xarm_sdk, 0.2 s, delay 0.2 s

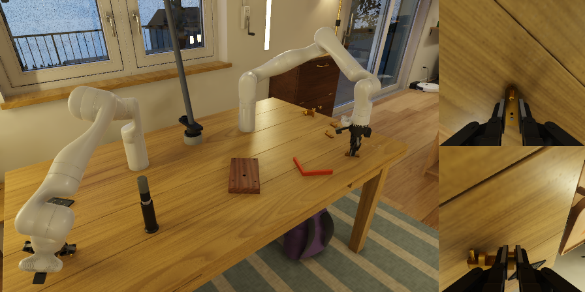R 435 -727 41, -59 -14 -79, -31 -87 39, 10. L 603 530 29, 0 0 -100, -65 76 0, 17. Camera 1186 -616 687, -73 49 -48, 57 82 -3
right.set_servo_cartesian([435.1, -727.1, 41.4, 153.9, 27.9, -32.9])
right.set_gripper_position(103)
left.set_servo_cartesian([602.7, 529.8, 29.3, -179.9, 0.2, -139.5])
left.set_gripper_position(168)

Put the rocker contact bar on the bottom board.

right.set_servo_cartesian([435.0, -727.2, 48.4, 153.8, 27.9, -32.9])
right.set_gripper_position(3)
left.set_servo_cartesian([602.4, 528.9, 42.0, -179.9, 0.1, -139.0])
left.set_gripper_position(90)
